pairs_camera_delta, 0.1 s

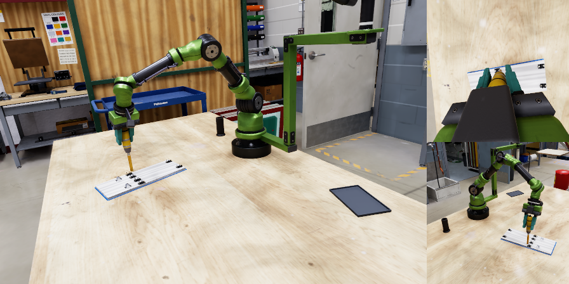R -331 -11 1090, -17 77 61, 78 -28 57, 33. Camera 473, -8 -94 -33

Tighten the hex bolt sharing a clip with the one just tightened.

position x=-3 y=+0 z=+0 rotation rx=+0.0 ry=+0.5 rz=+0.2 grip=-33
